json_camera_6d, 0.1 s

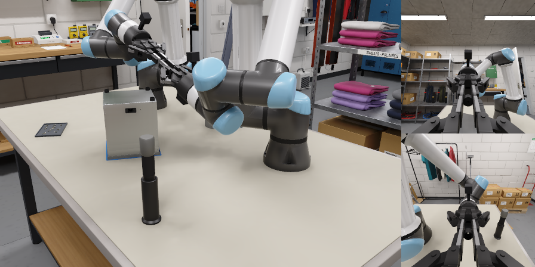R -123 -222 1099, 58 57 -58, -78 21 -58, 15. L -93 -191 1069, -58 -57 58, 79 -22 57, 16. Camera 1275, 0 -94 -35
{"right": {"position": [-0.123, -0.222, 1.099], "rotation": [0.208, -0.794, -0.571, -0.784, 0.213, -0.582], "gripper": 0.015}, "left": {"position": [-0.093, -0.191, 1.069], "rotation": [0.204, -0.790, -0.578, 0.790, -0.216, 0.574], "gripper": 0.016}}

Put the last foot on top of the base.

{"right": {"position": [-0.122, -0.221, 1.099], "rotation": [0.207, -0.795, -0.571, -0.784, 0.214, -0.583], "gripper": 0.000}, "left": {"position": [-0.093, -0.191, 1.069], "rotation": [0.206, -0.791, -0.577, 0.785, -0.218, 0.580], "gripper": 0.030}}
